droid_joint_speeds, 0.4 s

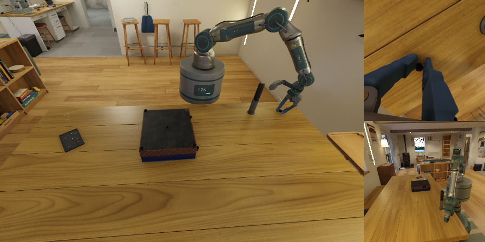R joints -59 61 81 -6 50 -71, 355 491 778, -4 -22 -97, -71 -68 18, 17. Torso joints 208. Base. Camera 1202 -250 1467, -74 7 -67, 7 100 2

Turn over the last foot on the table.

[-0.24, 0.13, -0.19, -0.61, 0.37, 0.66, 0.87, 0.000, 0.000, 0.000, 0.000]
